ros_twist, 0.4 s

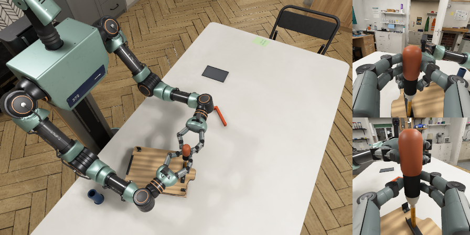R 621 -25 205, 18 98 -3, 98 -18 -1, 22, tips 0 -19 144, 12 21 147, -12 20 147. L 623 -9 251, 15 -99 1, -99 -15 3, 26, tips 0 23 144, 12 -21 146, -12 -21 146. Base. Camera 833 -365 1088, -32 46 -83, 86 51 -5

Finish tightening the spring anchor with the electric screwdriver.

right_twist: {linear: {x: -0.001, y: 0.000, z: 0.001}, angular: {x: 0.00, y: 0.00, z: 0.00}}
right_gripper: {position: 0.007}
right_thumb: {thumb_x: 0.000, thumb_y: 0.000, thumb_z: 0.000}
right_index: {index_x: 0.000, index_y: 0.000, index_z: 0.000}
right_middle: {middle_x: 0.000, middle_y: 0.000, middle_z: 0.000}
left_twist: {linear: {x: 0.001, y: 0.000, z: 0.005}, angular: {x: 0.00, y: 0.00, z: 0.00}}
left_gripper: {position: 0.011}
left_thumb: {thumb_x: 0.000, thumb_y: 0.000, thumb_z: 0.000}
left_index: {index_x: 0.000, index_y: 0.000, index_z: 0.000}
left_middle: {middle_x: 0.000, middle_y: 0.000, middle_z: 0.000}
cmd_vel: {linear: {x: 0.000, y: 0.000}, angular: {z: 0.000}}
